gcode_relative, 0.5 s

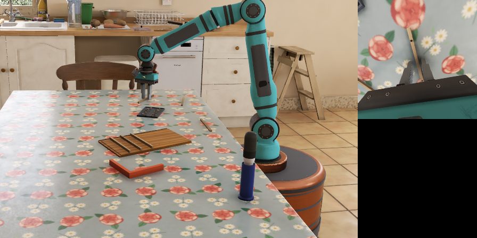R 497 -426 777, 0 1 -100, 40 -91 -1, 22. Base. Camera 1953 1412 1395, -65 -70 -30, -74 67 3

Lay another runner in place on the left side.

G91 G1 X-0.4 Y-0.4 Z0.1 A0.0 B0.0 C0.0 S5.9
